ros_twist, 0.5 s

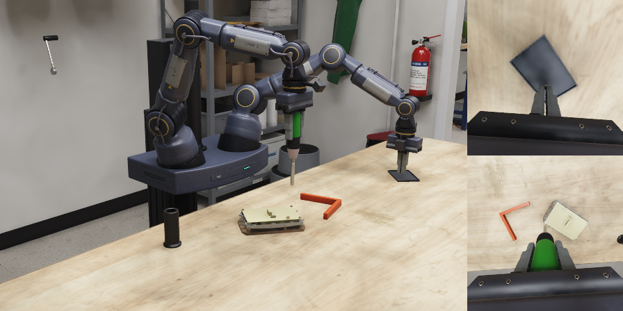R 525 -121 254, 1 0 -100, 1 -100 0, 36. L 579 426 34, -1 -2 -100, 99 10 -1, 3. Base. Camera 1480 -1347 644, -67 69 -28, 72 70 0

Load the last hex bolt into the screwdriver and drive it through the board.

right_twist: {linear: {x: 0.000, y: 0.000, z: 0.000}, angular: {x: 0.00, y: 0.00, z: 0.00}}
right_gripper: {position: 0.029}
left_twist: {linear: {x: -0.020, y: -0.116, z: 0.044}, angular: {x: -0.37, y: 0.22, z: 0.78}}
left_gripper: {position: 0.006}
cmd_vel: {linear: {x: 0.000, y: 0.000}, angular: {z: 0.000}}
